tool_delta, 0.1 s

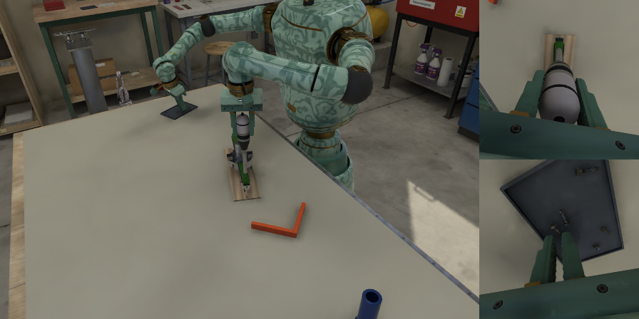R -297 752 1512, 22 96 16, -61 1 79, 9. L -16 536 909, 0 100 -1, -100 0 4, 36. Base. Camera 779, -3 57 82, 100 5 0

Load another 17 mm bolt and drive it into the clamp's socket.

R500500500500500500501 L499501501500500500465 B500500500
